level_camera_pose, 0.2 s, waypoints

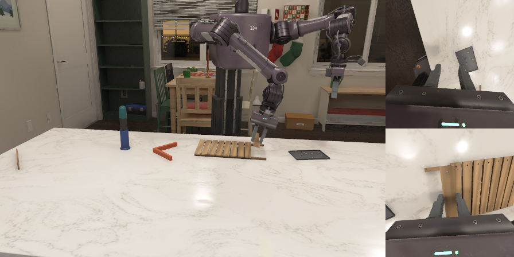R 283 443 1253, -24 97 4, -96 -25 16, 26. L 622 253 1311, 0 100 -1, -38 -1 -93, 38. Base. Camera 1273, 0 30 95, 100 0 0
R571611563476597504404475516026 L655563578500600499462499407038 B500500500

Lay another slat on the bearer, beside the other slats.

R570611563476597504404476516021 B501507505
